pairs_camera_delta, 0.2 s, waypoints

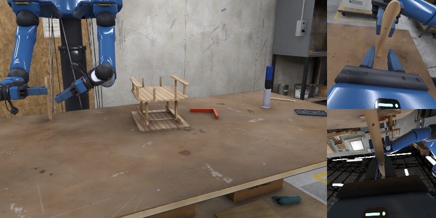R -499 -78 1172, 97 -6 23, -24 -25 94, 21. L -447 -46 1196, -86 51 -8, -24 -25 94, 38. Base. Camera 406, 0 -96 -26

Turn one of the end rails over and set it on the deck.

R: grip=-20 | L: position x=-6 y=+4 z=-1 | base forward=+0 left=+0 turn_left=+0.0
